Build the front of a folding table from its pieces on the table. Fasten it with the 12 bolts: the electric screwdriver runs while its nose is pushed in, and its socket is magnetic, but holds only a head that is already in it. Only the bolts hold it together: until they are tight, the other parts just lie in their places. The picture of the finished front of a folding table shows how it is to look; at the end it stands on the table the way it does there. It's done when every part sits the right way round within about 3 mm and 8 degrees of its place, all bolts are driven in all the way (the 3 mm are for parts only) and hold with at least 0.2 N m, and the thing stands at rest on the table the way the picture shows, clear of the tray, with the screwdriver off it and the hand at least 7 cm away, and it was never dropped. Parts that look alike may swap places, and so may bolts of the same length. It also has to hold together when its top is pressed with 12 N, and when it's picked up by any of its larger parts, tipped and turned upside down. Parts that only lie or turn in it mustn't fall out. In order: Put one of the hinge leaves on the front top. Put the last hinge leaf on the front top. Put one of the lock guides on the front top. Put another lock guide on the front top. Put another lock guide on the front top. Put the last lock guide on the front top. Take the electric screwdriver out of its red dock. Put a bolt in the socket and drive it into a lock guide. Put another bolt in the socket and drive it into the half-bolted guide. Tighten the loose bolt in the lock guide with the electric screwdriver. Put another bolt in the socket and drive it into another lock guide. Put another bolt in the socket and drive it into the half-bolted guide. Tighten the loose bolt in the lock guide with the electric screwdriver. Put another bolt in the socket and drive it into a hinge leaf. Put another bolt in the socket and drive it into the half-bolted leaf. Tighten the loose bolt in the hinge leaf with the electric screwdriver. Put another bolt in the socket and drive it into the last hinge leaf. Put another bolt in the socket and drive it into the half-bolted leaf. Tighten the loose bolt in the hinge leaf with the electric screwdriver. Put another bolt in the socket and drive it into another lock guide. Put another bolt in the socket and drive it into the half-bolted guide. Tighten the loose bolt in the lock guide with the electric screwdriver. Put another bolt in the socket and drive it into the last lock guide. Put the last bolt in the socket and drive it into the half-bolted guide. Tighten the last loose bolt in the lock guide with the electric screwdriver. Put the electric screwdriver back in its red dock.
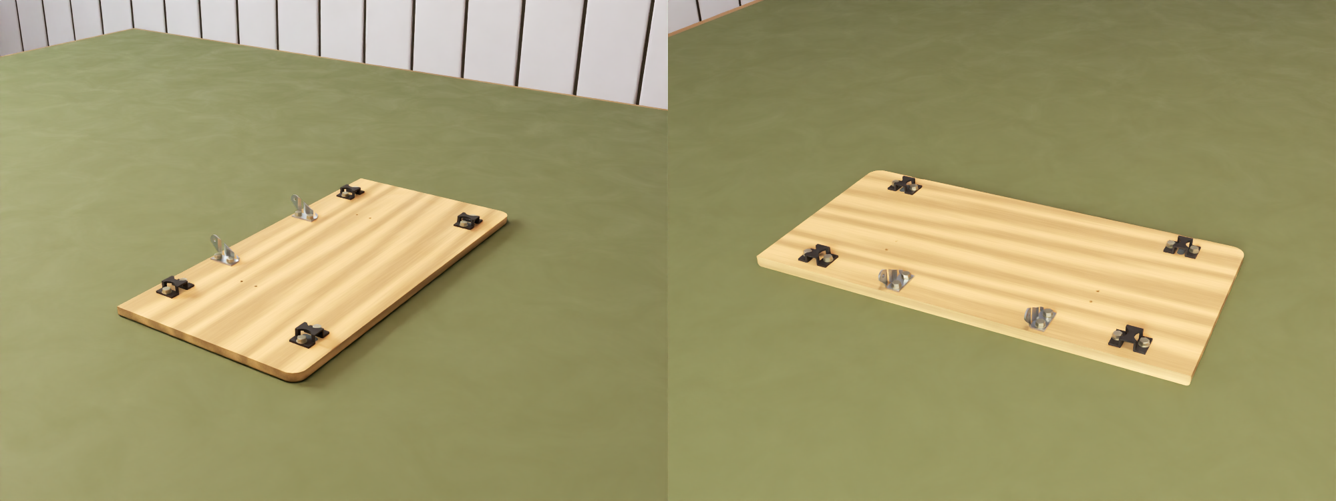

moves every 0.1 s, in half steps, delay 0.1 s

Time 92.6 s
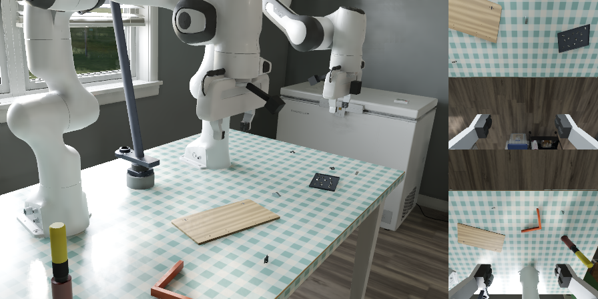C518 R508561470500600500441500419080e406493532 L592570581500600500559500581080e513495669

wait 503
L500500500500500500460
L501502502500502500460
L504504505500502500460
L509510516500506500460
L513516525500510500463
L524530540500516500500
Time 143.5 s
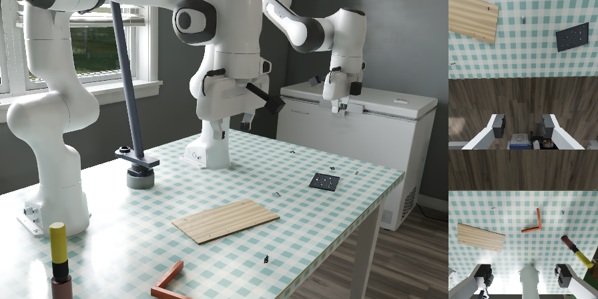C518 R508561470500600500441500419080e406493532 L593572583500600500562500579037e513495669

L531542554500524500500
L543552570500530500500
L546556578500532500500
L548560581500534500500
L550560583500534500500
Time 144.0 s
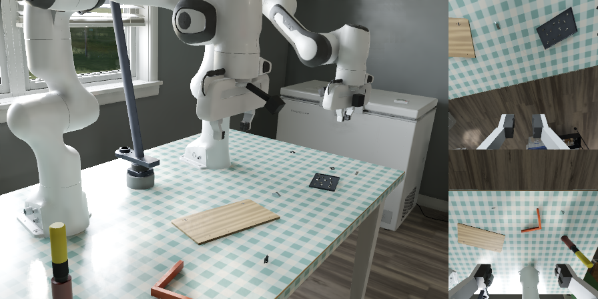C518 R508561470501600500441500419080e406493532 L603584600500600500579500561022e515495671

L547560582500534500500
L546560581500534500500
L546560581499534498500
L547562582499534498500
L548562584500534500500
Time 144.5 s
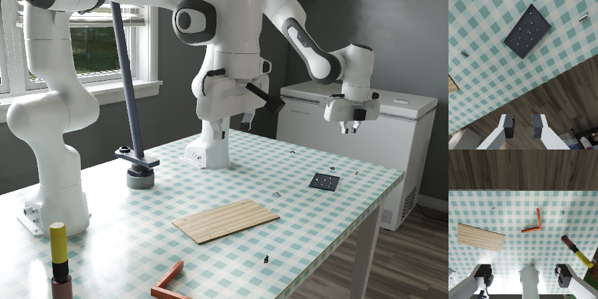C518 R508561470501600500441500419080e406493532 L615600621500600499595501532022e520496672

L547562582502534499500
L547562582502534499500
L547562582500534500500
L547560582499534498500
L548560584499534498500
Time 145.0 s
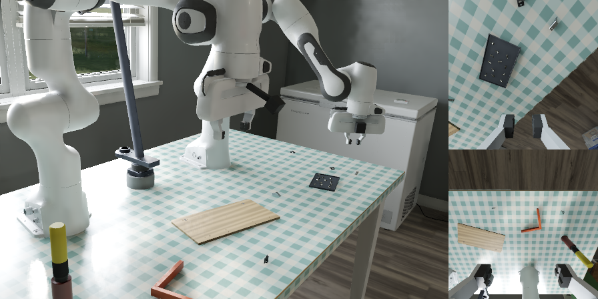C518 R508561470501600500441500419080e406493532 L628616643499600500600501500022e532500672

L547560582500536500500
L548562581500534500500
L546564578499534498500
L545566576499534498500
L541562567502530499500
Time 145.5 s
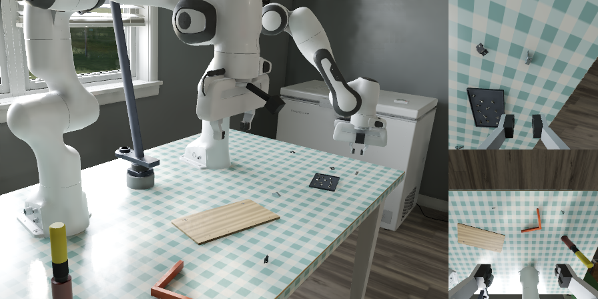C518 R508561470501600500441500419080e406493532 L640633665499600499594501467022e547509674

L534556554502526499500
L523546535499520498500
L512536521499512498500
L506522505
L504512502502502499500
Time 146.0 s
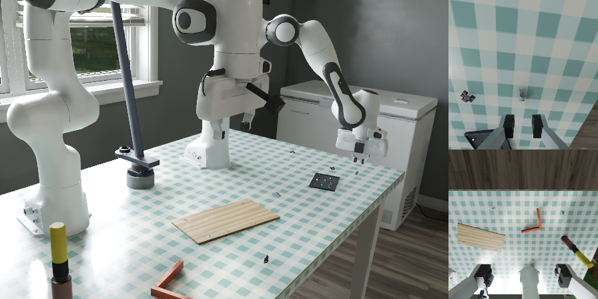C518 R508561470501600500441500419080e406493532 L646645675499600500586500449022e558518678

L501504502
L500502500500500500500
hold
L500500500
hold
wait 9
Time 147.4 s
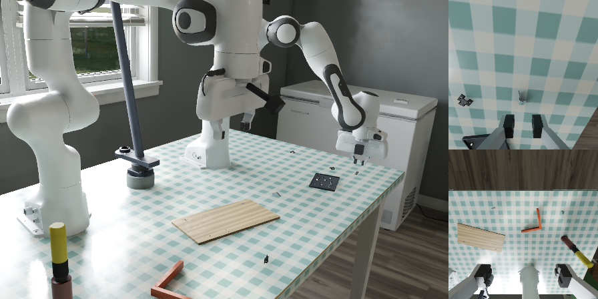C518 R508561470500600500441500419080e406493532 L647647676500600500586500449022e559519678

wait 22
L499502498
L498504497
L494512495
L493516493
L491520491
L493518490
L494514492
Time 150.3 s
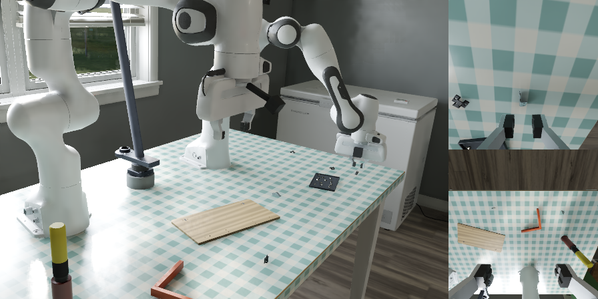C518 R508561470500600500441500419080e406493532 L645650674500600500586500449022e560520678

L495508494
L498504497
hold
hold
hold
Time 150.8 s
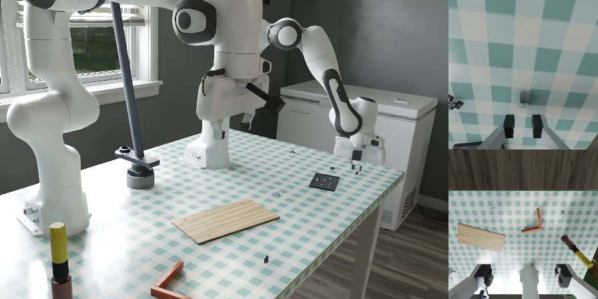C518 R508561470500600500441500419080e406493532 L644652673500600500586500449022e560521677

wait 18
L500504500
L500516500
L500528500
L500526500
hold
hold
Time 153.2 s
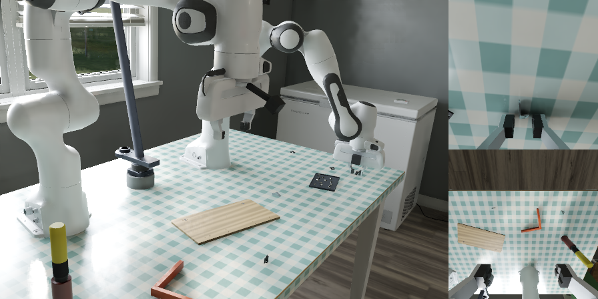C518 R508561470500600500441500419080e406493532 L644656673499600500586501449022e563524677

L500500500
hold
L500500500
hold
hold
hold
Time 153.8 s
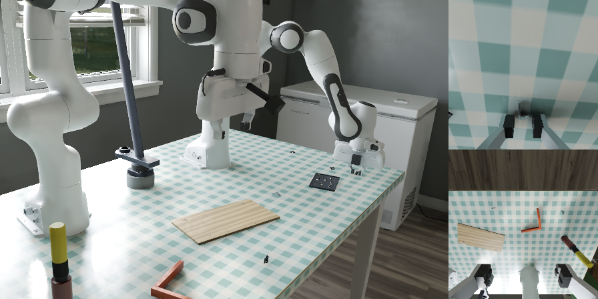C518 R508561470500600500441500419080e406493532 L644656673500600500586500449022e563524677

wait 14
L500500500500500500495
hold
hold
L500500500500500500495
hold
L500500500500500500497
hold
